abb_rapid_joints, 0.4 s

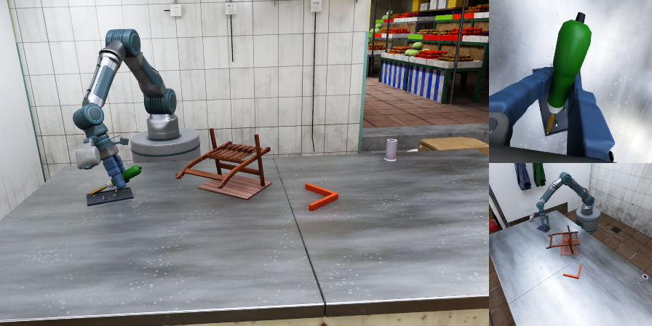R joints 13 41 90 29 49 59, 653 -55 45, 13 34 -93, 99 -6 12, 25. Torso joints 55. Base. Camera 1924 325 534, -95 3 -32, 5 100 -3
MoveAbsJ [13.4,41.4,90.5,29.0,48.9,59.2], vmax, fine, tool0;
g_MoveTo 25.3;
Set_torso [54.5];
Set_base [0.0,0.0,0.0];

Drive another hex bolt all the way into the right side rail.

MoveAbsJ [13.2,44.0,85.2,25.1,56.2,62.6], vmax, fine, tool0;
g_MoveTo 0.0;
Set_base [0.0,0.1,0.0];
